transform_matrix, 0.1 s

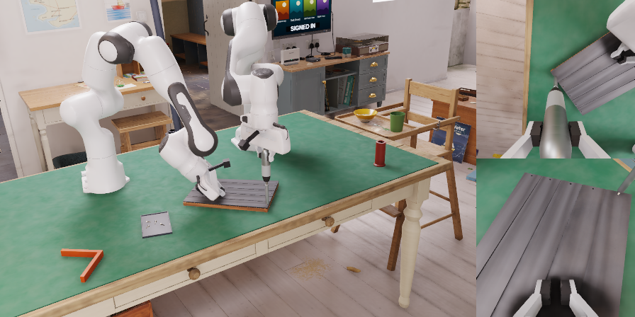R 438 -40 34, 23 62 -75, 91 -41 -6, 12. L 602 50 202, 0 0 -100, -98 -18 0, 30. Camera 1823 -744 797, -81 45 -38, 51 86 -5
right matrix: 0.342 0.911 0.232 0.438 0.665 -0.409 0.625 -0.040 0.664 -0.060 -0.746 0.034; gripper: 0.012
left matrix: 0.175 -0.985 -0.004 0.602 -0.985 -0.175 0.000 0.050 -0.001 0.004 -1.000 0.202; gripper: 0.030

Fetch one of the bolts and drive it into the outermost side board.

right matrix: 0.344 0.911 0.229 0.438 0.665 -0.409 0.625 -0.040 0.662 -0.063 -0.747 0.032
left matrix: 0.176 -0.984 0.002 0.602 -0.984 -0.175 0.009 0.050 -0.008 -0.004 -1.000 0.198; gripper: 0.000
